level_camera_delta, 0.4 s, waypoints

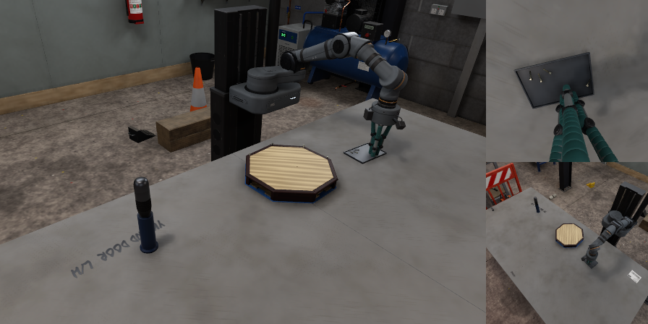R 540 699 1254, -1 100 0, 42 0 91, 11. Base. Camera 715, 2 52 85, 100 -4 0

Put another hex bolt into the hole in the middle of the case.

R501502499500500500510
